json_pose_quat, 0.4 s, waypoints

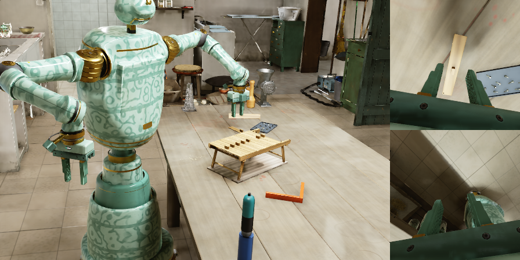R 337 -562 938, 0 0 -100, -96 -26 0, 44. L 298 551 851, 0 0 -100, 39 92 0, 41. Base. Camera 1242 -1329 1507, -51 79 -34, 84 55 2
{"right": {"position": [0.337, -0.562, 0.938], "rotation": [0.000, 0.795, -0.607, 0.000], "gripper": 0.044}, "left": {"position": [0.298, 0.551, 0.851], "rotation": [0.001, 0.197, 0.980, 0.001], "gripper": 0.041}, "base": [0.000, 0.000, 0.000]}

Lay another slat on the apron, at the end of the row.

{"right": {"rotation": [0.000, 0.794, -0.607, -0.001]}, "left": {"position": [0.328, 0.542, 0.805], "rotation": [-0.001, 0.190, 0.982, 0.001], "gripper": 0.027}, "base": [0.000, 0.000, -0.001]}
